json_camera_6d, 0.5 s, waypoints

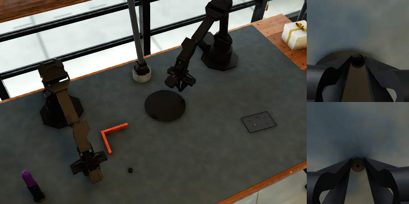R -267 310 1447, 0 65 76, 88 -36 31, 20. L 139 -68 1712, 0 65 76, 77 48 -42, 20. Camera 1310, 0 -65 -76
{"right": {"position": [-0.267, 0.310, 1.447], "rotation": [-0.477, -0.670, 0.568, 0.879, -0.363, 0.309], "gripper": 0.020}, "left": {"position": [0.139, -0.068, 1.712], "rotation": [0.637, -0.585, 0.501, 0.770, 0.483, -0.416], "gripper": 0.020}}

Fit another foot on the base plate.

{"right": {"position": [-0.266, 0.309, 1.447], "rotation": [-0.488, -0.662, 0.569, 0.873, -0.368, 0.321], "gripper": 0.015}, "left": {"position": [0.069, -0.071, 1.743], "rotation": [0.754, -0.500, 0.426, 0.657, 0.571, -0.492], "gripper": 0.015}}
